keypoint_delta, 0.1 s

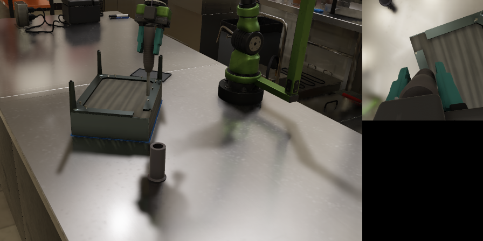R -76 354 1164, -11 90 -43, -97 0 23, 37. Camera 604, 2 44 90, 100 -5 0

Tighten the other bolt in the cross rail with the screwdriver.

R500504500490499502510499498
